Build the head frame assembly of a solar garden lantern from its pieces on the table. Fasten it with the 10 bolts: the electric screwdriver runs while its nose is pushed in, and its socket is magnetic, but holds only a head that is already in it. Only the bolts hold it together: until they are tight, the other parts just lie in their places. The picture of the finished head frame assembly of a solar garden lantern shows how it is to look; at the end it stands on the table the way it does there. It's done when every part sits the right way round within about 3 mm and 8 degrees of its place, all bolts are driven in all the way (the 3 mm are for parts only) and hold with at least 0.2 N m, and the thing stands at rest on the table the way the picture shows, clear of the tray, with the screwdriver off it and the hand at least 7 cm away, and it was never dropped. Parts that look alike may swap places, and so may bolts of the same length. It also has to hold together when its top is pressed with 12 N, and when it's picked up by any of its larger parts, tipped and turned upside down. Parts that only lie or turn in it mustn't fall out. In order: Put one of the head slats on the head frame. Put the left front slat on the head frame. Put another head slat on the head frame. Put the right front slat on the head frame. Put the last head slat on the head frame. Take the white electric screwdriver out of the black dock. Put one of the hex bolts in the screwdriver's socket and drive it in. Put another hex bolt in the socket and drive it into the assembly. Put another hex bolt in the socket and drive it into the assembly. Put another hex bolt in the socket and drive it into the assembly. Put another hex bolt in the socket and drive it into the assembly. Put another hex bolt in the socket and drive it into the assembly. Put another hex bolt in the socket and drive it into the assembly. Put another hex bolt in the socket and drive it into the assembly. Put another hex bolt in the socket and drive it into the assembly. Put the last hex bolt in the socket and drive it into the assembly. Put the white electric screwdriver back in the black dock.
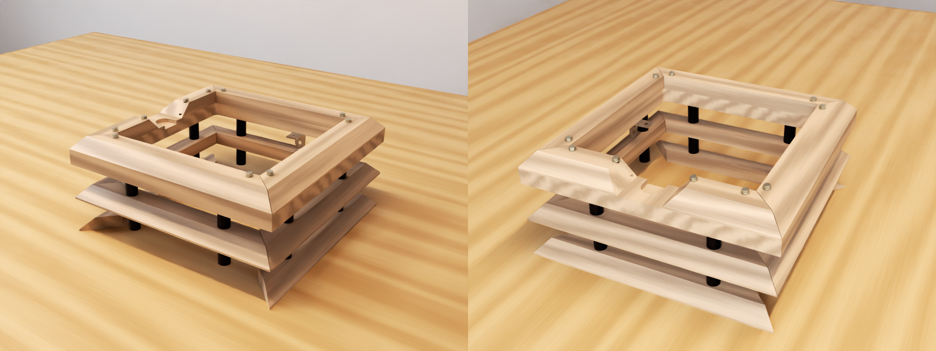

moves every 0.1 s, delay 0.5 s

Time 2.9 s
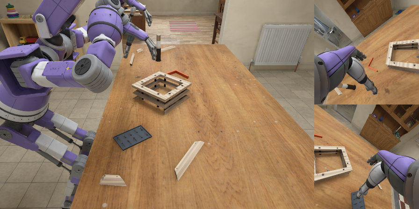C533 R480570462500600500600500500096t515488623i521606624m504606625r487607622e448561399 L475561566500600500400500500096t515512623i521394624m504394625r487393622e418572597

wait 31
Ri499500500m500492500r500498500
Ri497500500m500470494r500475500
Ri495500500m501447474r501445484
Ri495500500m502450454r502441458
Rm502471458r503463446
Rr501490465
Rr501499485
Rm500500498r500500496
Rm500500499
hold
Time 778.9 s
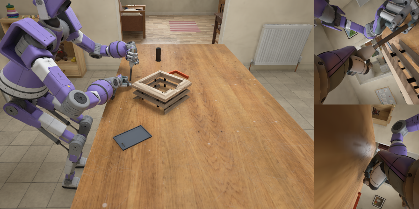C533 R459649548579539547448504585000t517539606i519551608m507545563r490543556e412614437 L474608543572505431568516572000t535436602i520462568m505463567r491467563e390619620

hold
Lm501491491
hold
Li502493491
hold
hold
Lm500491491
hold
Li501493491m499491491
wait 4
Li500493491
Lr498490490
L502501499
L506503497501501503500
L508505495501501505500
L507506496501501505500
L504505498501500503500i501493491r499490489
L501505500501500502500
L500503500r500490489
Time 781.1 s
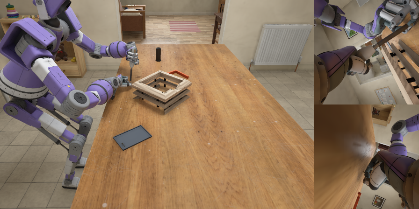C533 R459649548579539547448504585000t517539606i519551608m507545563r490543556e412614437 L475608543571506430568516571000t535436602i520462568m505463567r490467563e392619620

L500502499
L500502498
L500503499m501491491
L500505499i502493491
Ri501495497 L499506499
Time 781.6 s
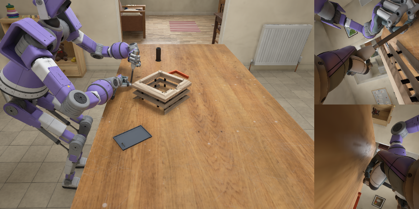C533 R459649548579539547448504585000t517539606i519551608m507545563r490543556e412614437 L477611542570510430568519571000t535436602i520462568m505463567r490467563e394619618

L499506498
hold
L500503500
L500500501m500491491e499499502
L499499501
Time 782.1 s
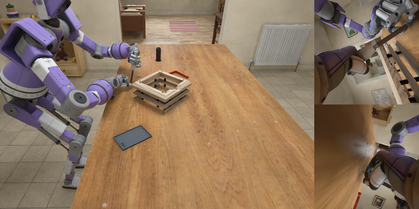C533 R459649549579539547448504585000t517539606i519552608m507545563r490543556e412614437 L477612541570511430568519571000t535436602i520462568m506463567r491467563e394619618

Ri501496497 L500499501i501493491
hold
hold
Lm499491491
hold
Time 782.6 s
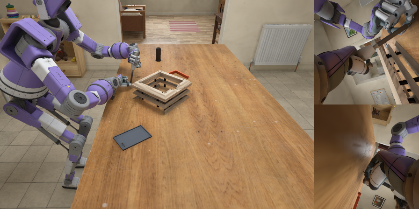C533 R459649548579539547448504585000t517539606i519551608m507545563r490543556e411614437 L477612541570512430568519571000t535436602i520462568m506463567r491467563e394619619

Li500493491
hold
hold
hold
hold
L499499500r499491489
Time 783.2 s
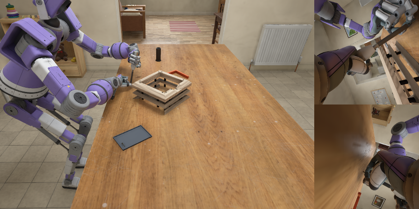C533 R459649548579539547448504585000t517539606i519551607m507545563r490543556e412614437 L477612541570511430568519571000t535436602i520462568m505463567r491467563e394619619

L499497501m500491491
L500496501i501493491
L500495501
L501494501
L501494501
L501495500
hold
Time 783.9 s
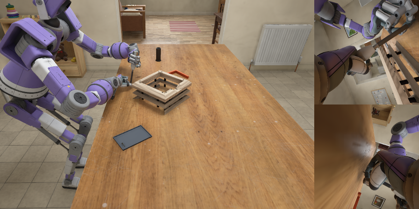C533 R459649548579539547448504585000t517539606i519552608m507545563r490543556e412614437 L477612542570511430568519571000t535436602i520462568m505463567r491467563e394619619

L500498500
hold
L500499501
Li502493491
Lm501491491
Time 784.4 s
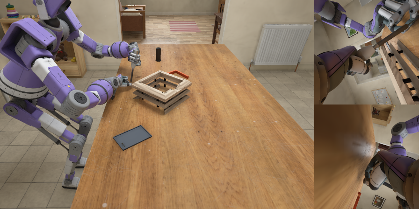C533 R459649548579539547448504585000t517539606i519552608m507545563r490543556e412614437 L477610542570510430568519571000t535436602i520462568m505463567r491467563e394618619

hold
hold
Rt502505498
Li501493491m500491491
hold
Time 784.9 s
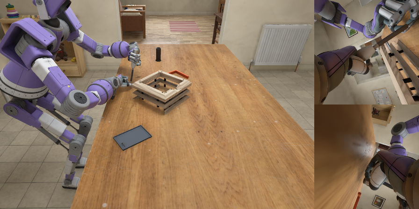C533 R459649548579539547448504585000t517539606i519552608m507545563r490543556e412614437 L477609542570510430568519571000t535436602i520462568m506463567r491467563e394618619

hold
Ri501495497 Lm499491491
hold
Li500493491
hold
Rt500504498
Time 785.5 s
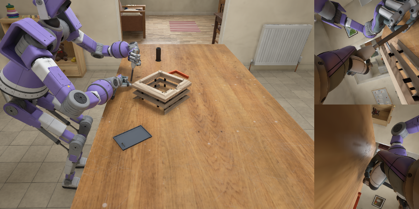C533 R459649548579539547448504585000t518539606i519552608m507545563r490543556e412614437 L477610542570510430568519571000t535436602i520462568m506463567r491467563e394618619

hold
hold
hold
hold
hold
hold
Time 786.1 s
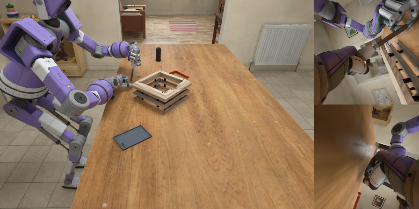C533 R459649548579539547448504585000t518539606i520552608m507545563r490543556e412614437 L477610542570510430568519571000t535436602i520462568m505463567r491467563e394618619

Li501493491m500491491
hold
hold
Rt501504498
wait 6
Li502493491
R500500499t500501499i500498499
R499500499t500499500i500501500 L500499500
R498499499 L500498500
R497499499t500498500i500502500 L500497500m501491491
R497498498t500497500i500503500 L500497500i501493491
R496498497t500495500i499506500m500500501r500500501 L500497500
R495495496i499506500m500499505r500498505 L500494501m500491491
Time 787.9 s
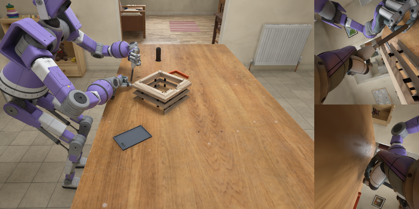C533 R459649548579539547448504585000t518539606i519552608m507545563r490543556e411614437 L477609542570510430568519571000t535436602i520462568m505463567r491467563e394618619

R493492495t500498500m500498507r500497506 L500491501
R492486492499499501500m500499507r500498507 L501489501
R492480488498498502500m500500506r500499505 L502488501i500493491
R494476483498497503500r500500504 L502487501501499500500
R496474480497496504500 L503486500501498500500m499491491e503492505
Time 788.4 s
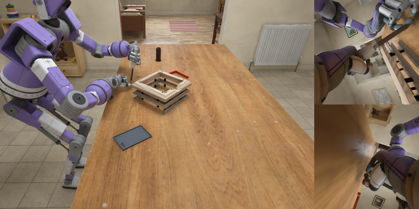C533 R456647547579539547448504585003t517533606i519559608m507544566r490542559e410614435 L477607542570510430568519571000t535436602i520462568m506463567r491467563e395618619

R499475478496494505500 L506484499501497500500
R501477478495493506500 L510482498501495500500
R502481479495494506500e516437489 L514481495501493500500
R502485481496495506500 L515480494501492499500
R504488481496496505500e509446498 L515481494501492499500
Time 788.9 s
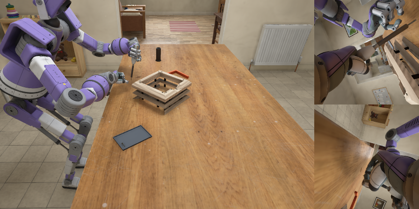C533 R453636539575545549443505582003t517533606i518560608m507543574r490540566e412602427 L479601542572511431567518572000t535436602i520462568m505463567r491467563e397615621

R506489484496497504500e500469496 L514485495501492499500e510490503
R503489487496496504500 L513486495502493500500i501493491
R503487485496495504500 L513485494502493499500m500491491
R503486476494494505500 L516485492502491499500
R505482468492492507500e485496486 L520483490502489499500
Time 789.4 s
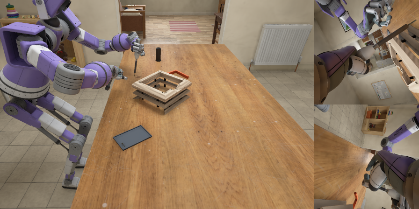C533 R453628529566554552436505576003t517533606i518560608m507543574r490540566e419571421 L486592540579510440558516580000t535436602i520462568m505463567r491467563e402611621

R505483462490490509500 L521482490502488500500
R505488459489489509500 L521484491502488500500
R505496457488488509500e497491497 L521487491502488499500
R506503456487488509500 L520490490502489499500i502493491
R507509455486488508500 L520493490502489500500
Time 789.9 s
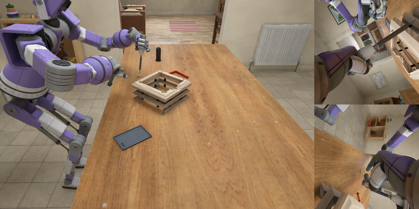C533 R454620516553566552427506568003t517533606i518560608m507543574r490540566e413569415 L496583536589510455543512589000t535436602i520462568m505463567r491467563e408605621

R507513455486488507500e506495505 L521496490503489500500
R505514456485489507500 L521498490503489500500m501491491
R505515455484488506500 L523498490502487499500
R505516456484488505500 L525499489502486500500
R505516458484488505500e510496509 L526499489503486500500i501493491
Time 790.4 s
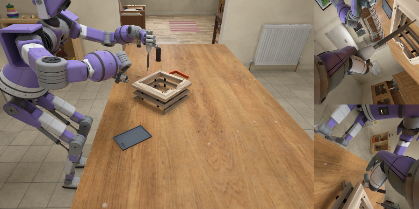C533 R455620495533582546414506550003t517533606i518560608m507543574r490540566e411566413 L506578532596509473526509596000t535436602i520462568m505463567r491467563e417597617

R504516456483488504500 L528499487503485500500m500491491
R504515456483488503500 L529500487503484500500
R505516455483489502500 L529499487503484500500i500493491
R506517454483488501500e508498508 L529501486503484501500
R506516455483488500500 L529502487503485501500m499491491
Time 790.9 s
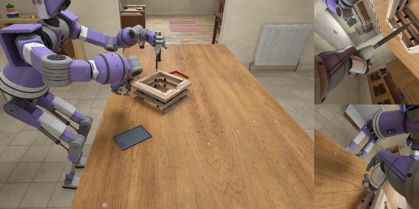C533 R457629469513595527404506526003t517533606i518560608m507543574r490540566e415565416 L520577526600508498502503600000t535436602i520462568m506463567r491467563e425602600

R506516456482488500500 L526503488503486500500
R504517457482488499500 L520505490502489501500
R503515459484488498500 L514505492501492501500r499490490
R503514463486490498500e501500500 L510505495501494501500
R503512469488492498500 L507504497501496501500e503495492
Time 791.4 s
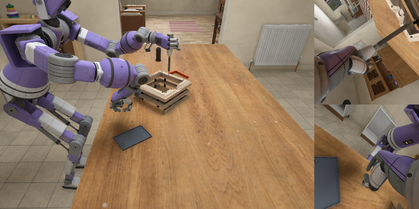C533 R458637444506600502400506503003t517533606i518560608m507543574r490540566e418564419 L536577520597506525475498597000t535436602i520462568m505463567r491467562e431602576

R502508478491494498500 L504505499
R501504487494496499500 L502500500500499500500m500491491e501494502
R499504494 Li501493491
hold
L499500500499500501500
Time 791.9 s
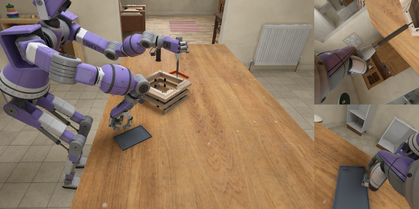C533 R460644425509597479402506483003t517533606i518560608m507543574r490540566e419565420 L542579517593506537463496593000t535436602i520462568m505463567r491467563e433599563

hold
hold
hold
hold
L500499500
